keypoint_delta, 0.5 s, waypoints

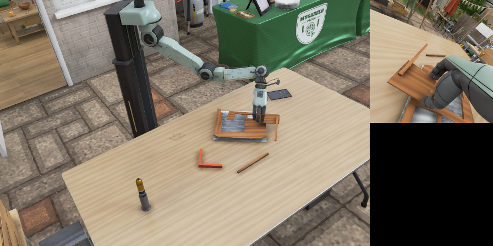R 343 1241 1556, -1 100 -3, -27 -3 -96, 67, tips 19 15 149, 27 99 150, 5 103 150, -16 96 146. Base. Camera 1331, -6 63 78, 100 10 0

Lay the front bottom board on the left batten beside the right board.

R489499478498500488503502517t502526496i500486499m500489499r500500500 B414492607
